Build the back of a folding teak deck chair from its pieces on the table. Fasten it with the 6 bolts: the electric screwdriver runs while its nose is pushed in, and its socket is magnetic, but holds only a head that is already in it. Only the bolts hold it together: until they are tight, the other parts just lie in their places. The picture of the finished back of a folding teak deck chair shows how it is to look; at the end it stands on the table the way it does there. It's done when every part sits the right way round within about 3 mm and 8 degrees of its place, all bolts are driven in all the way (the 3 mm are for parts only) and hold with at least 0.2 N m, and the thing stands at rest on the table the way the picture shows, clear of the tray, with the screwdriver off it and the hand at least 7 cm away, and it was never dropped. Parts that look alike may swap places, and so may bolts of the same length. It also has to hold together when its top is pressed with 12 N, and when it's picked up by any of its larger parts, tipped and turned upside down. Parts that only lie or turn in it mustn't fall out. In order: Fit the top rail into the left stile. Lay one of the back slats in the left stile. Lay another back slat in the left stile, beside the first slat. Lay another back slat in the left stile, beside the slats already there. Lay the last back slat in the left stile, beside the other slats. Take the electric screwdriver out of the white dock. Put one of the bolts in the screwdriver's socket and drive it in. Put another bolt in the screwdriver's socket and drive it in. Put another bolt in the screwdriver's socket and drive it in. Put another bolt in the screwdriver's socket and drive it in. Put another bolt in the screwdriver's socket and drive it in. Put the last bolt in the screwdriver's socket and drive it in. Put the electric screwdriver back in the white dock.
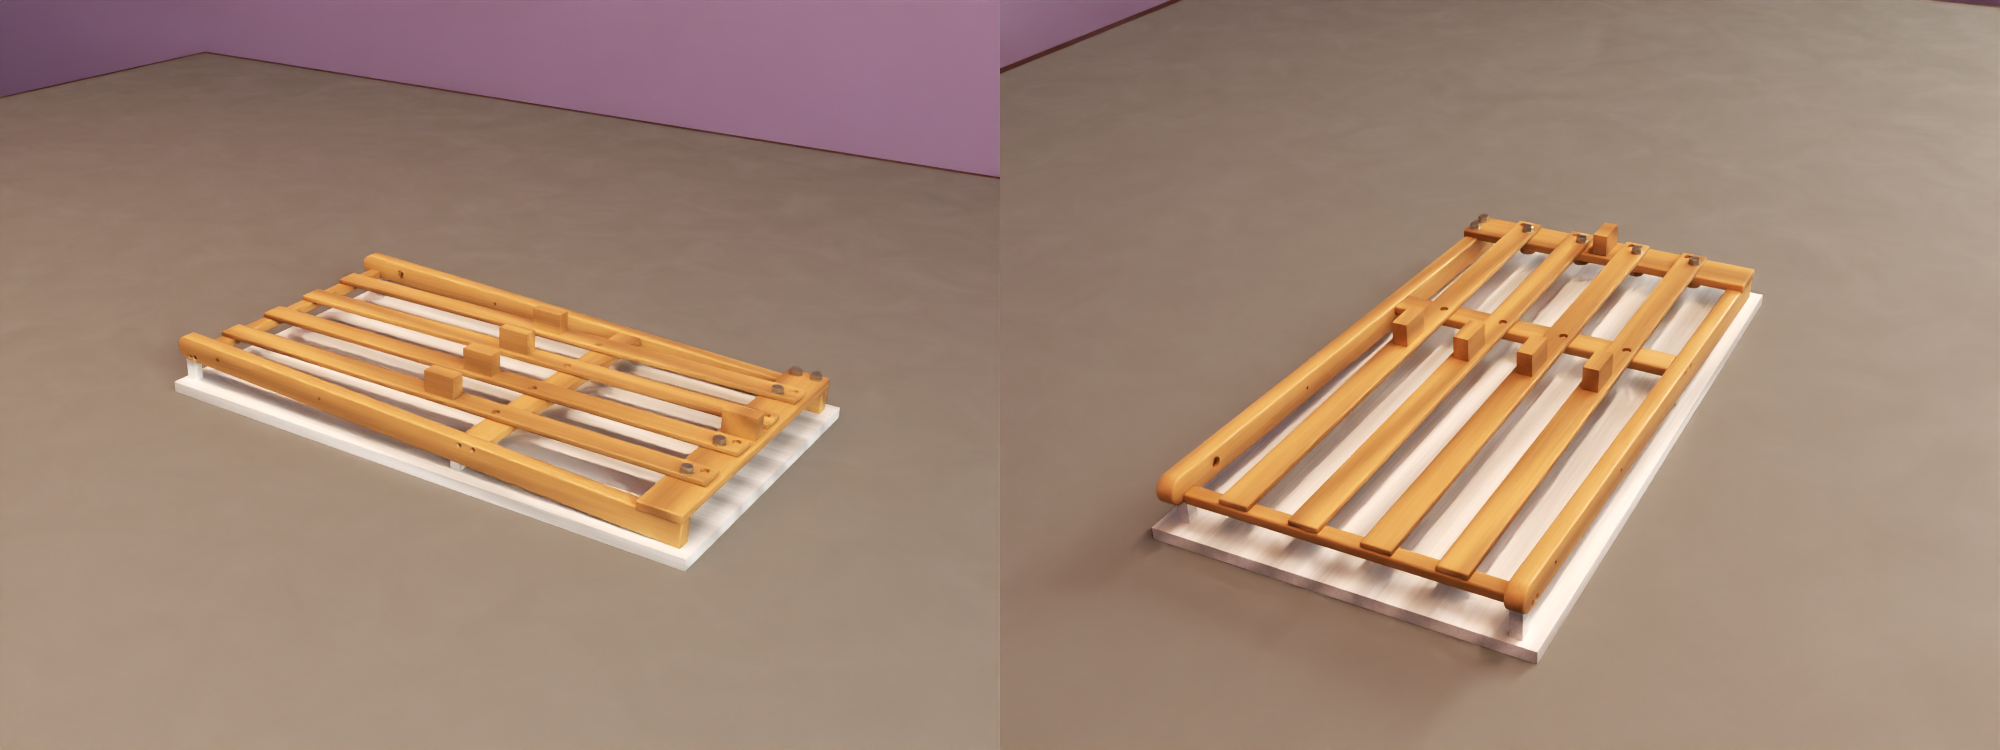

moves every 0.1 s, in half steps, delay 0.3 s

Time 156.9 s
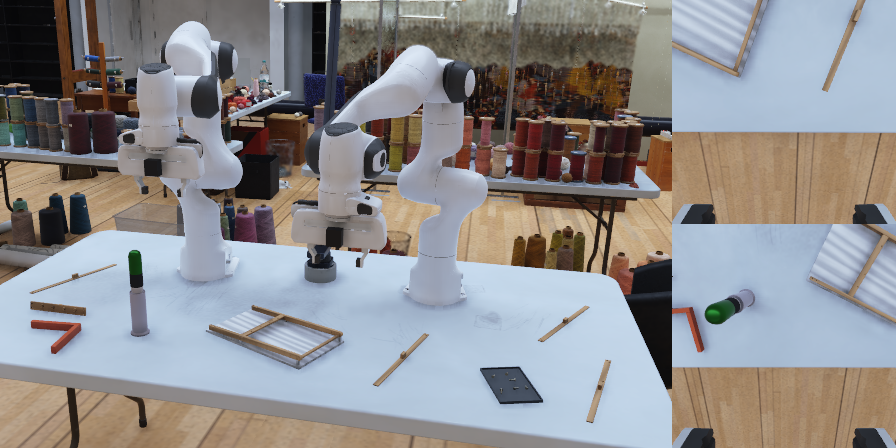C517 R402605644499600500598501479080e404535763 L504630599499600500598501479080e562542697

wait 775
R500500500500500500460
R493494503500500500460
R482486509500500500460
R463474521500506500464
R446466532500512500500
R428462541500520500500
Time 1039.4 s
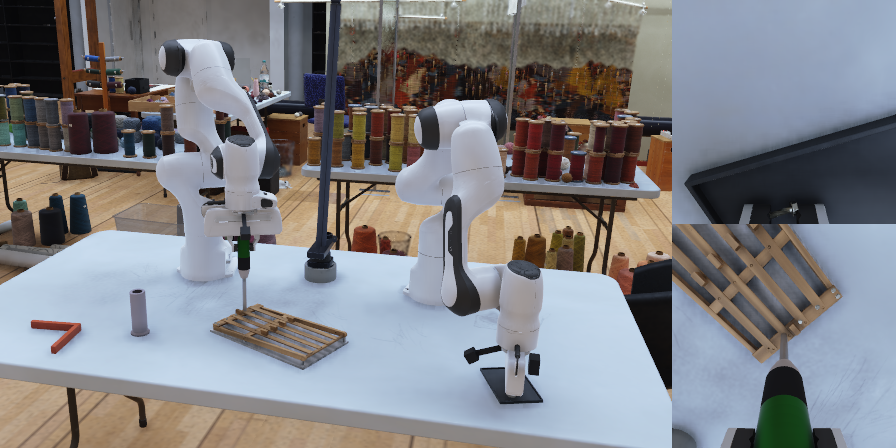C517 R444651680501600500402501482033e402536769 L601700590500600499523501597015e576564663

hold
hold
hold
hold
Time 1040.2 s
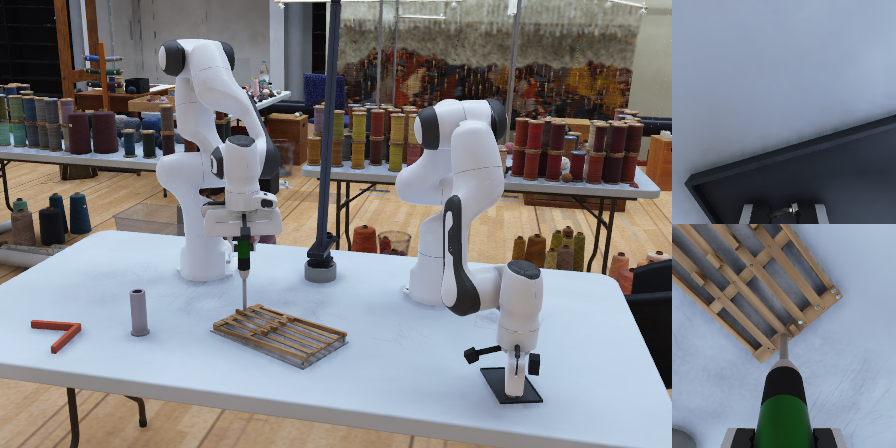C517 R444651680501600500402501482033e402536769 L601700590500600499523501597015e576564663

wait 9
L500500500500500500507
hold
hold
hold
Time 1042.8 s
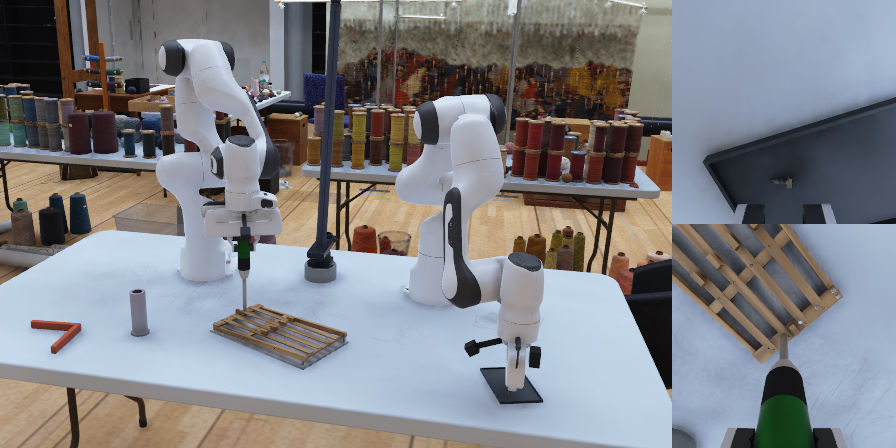C517 R444651680501600500402501482033e402536769 L601696589500600499525501597022e576561665

L500496500500538500500
L498496501500538500500
L497496499500538500500
L497496499500536500500
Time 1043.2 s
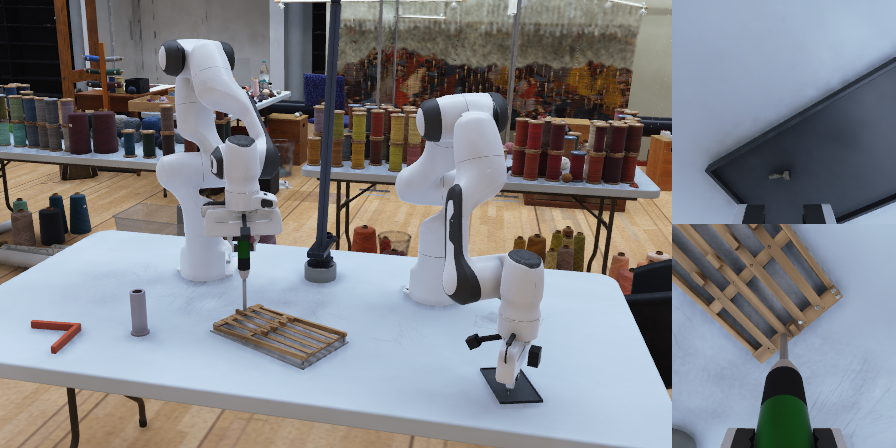C517 R444651680501600500402501482033e402536769 L601694590500600499548501588022e578560666

L500494500500536500500
L497494499500538500500
L499496498500538500500
L497498499501536502500
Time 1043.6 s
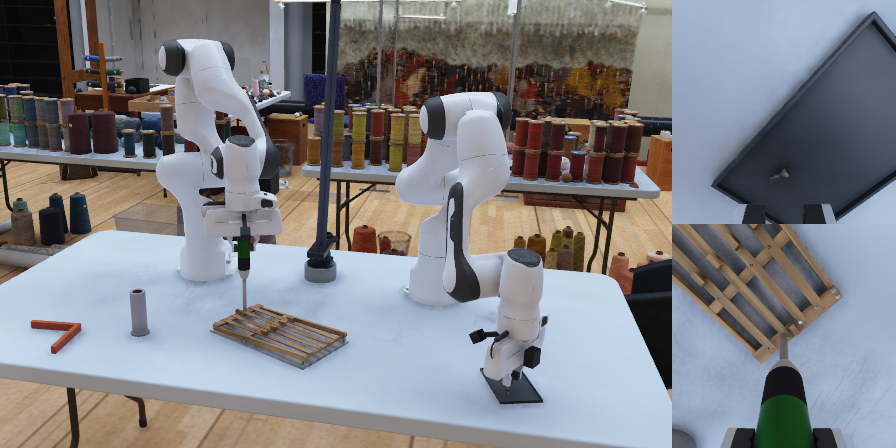C517 R444651680501600500402501482033e402536769 L601693590500600499570501571022e580559667

L500498500500536500500
L500496500500536500500
L497496499500538500500
L499496498500538500500
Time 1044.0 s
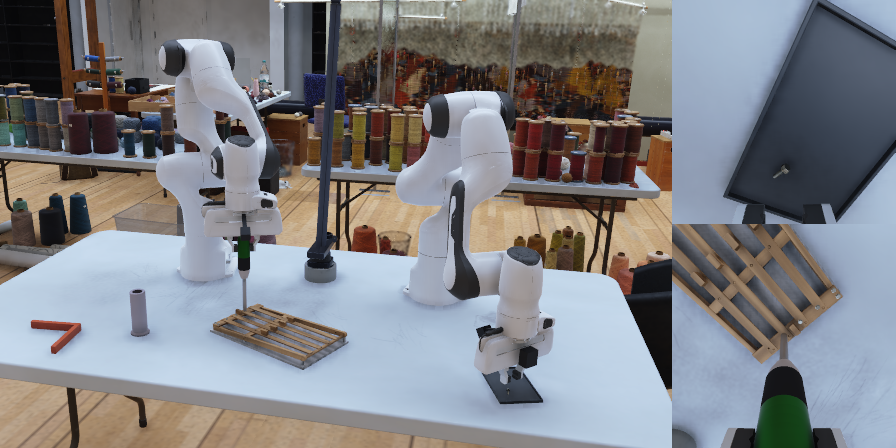C517 R444651680501600500402501482033e402536769 L600692589500600499587501549022e582558668

L497498497500538500500
L497498499500536500500
L497496499500536500500
L497496497501536502500
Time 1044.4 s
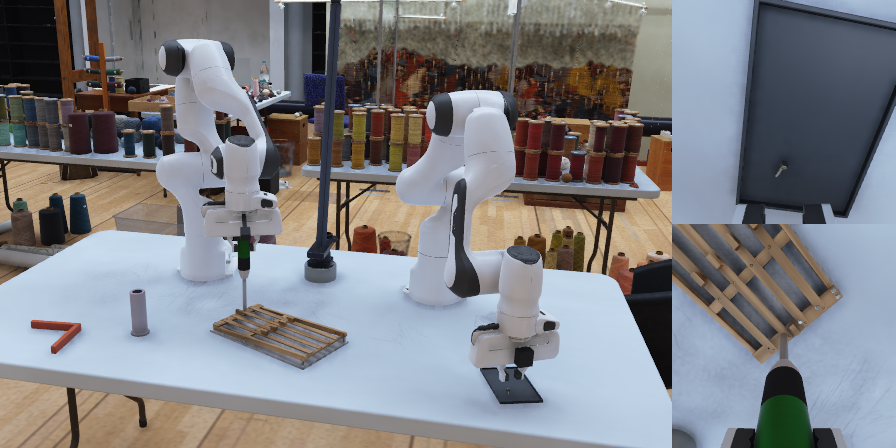C517 R444651680501600500402501482033e402536769 L600692589500600499597500522022e584558668

L499496496501538502500
L497498497500532500488
L497498497500522500500
L497498497500512500500
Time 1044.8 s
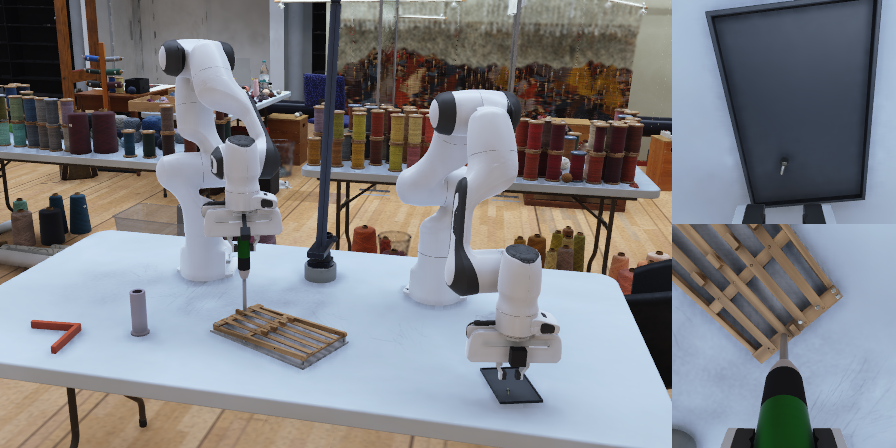C517 R444651680501600500402501482033e402536769 L600691589500600500600500495022e586558669

hold
hold
hold
hold
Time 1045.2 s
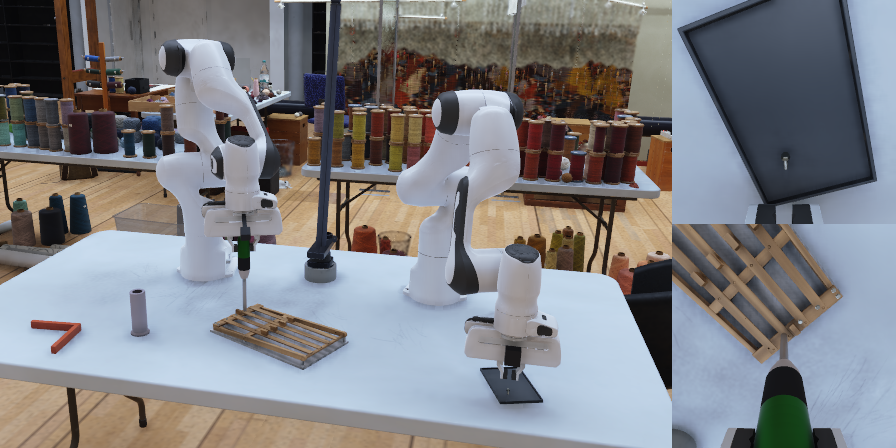C517 R444651680501600500402501482033e402536769 L599691588499600500597501477009e587558669

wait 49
L500504500
L500508500
L500518500500498500500
L500524500
L500532500500496500500
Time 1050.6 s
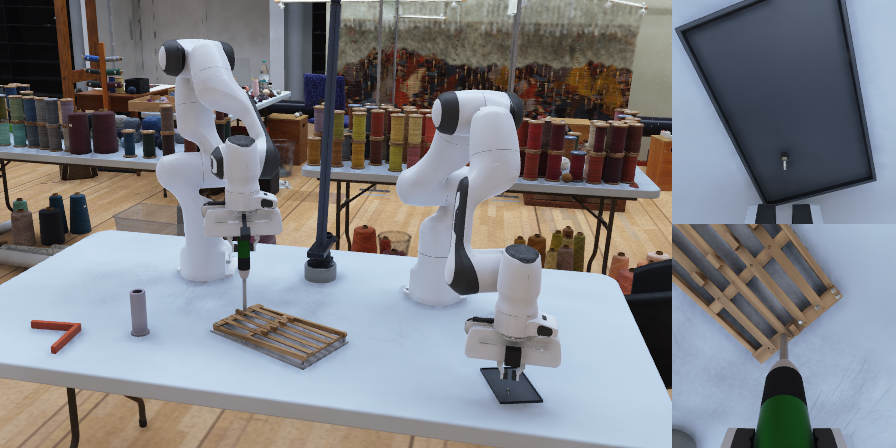C517 R444651680501600500402501482033e402536769 L599691588499600500597501477009e587558669

L501530497
L502526499
L500520500
L500512500
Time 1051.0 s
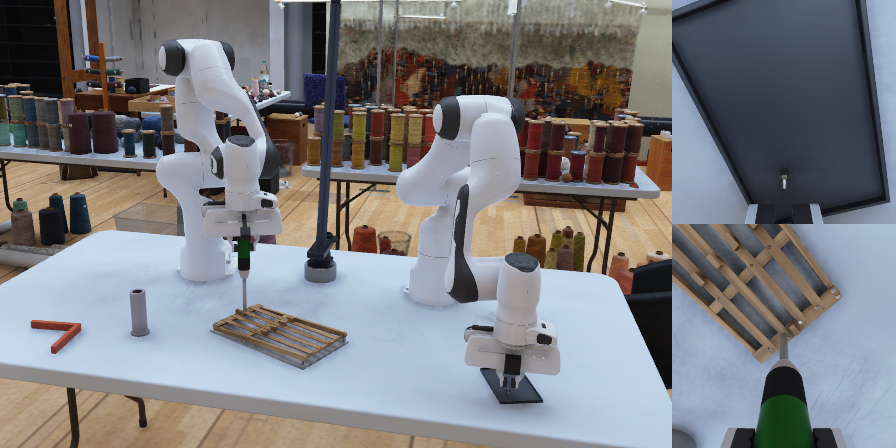C517 R444651680501600500402501482033e402536769 L599695588499600500598501479009e587561666

L500508500
L500504500
hold
hold
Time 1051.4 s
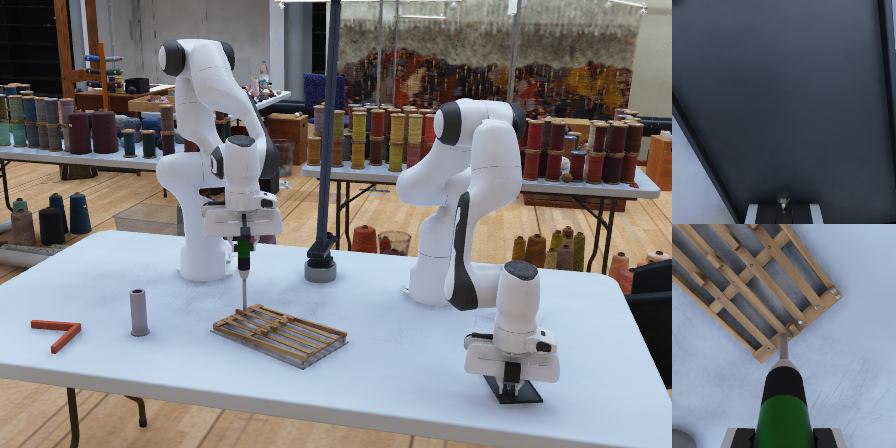C517 R444651680501600500402501482033e402536769 L599700588499600500598501480009e588563664

L500500500500500500491
hold
hold
hold
hold
